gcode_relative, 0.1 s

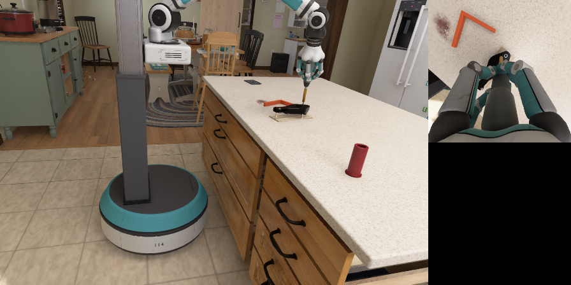R 662 -273 947, 15 22 -96, -5 -97 -23, 25, tips 0 -18 145, 12 -15 144, 21 5 142, 2 23 141, -12 18 137. Base. Camera -62 -1406 1184, 25 88 -41, 97 -24 6

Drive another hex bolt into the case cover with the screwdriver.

G91 G1 X0.0 Y0.0 Z0.0 A0.0 B0.0 C0.0 S8.8
M100 (middle) -2.1 1.9 -0.3
M100 (ring) -1.1 -1.1 -0.1
M100 (little) 2.0 -0.4 -2.1
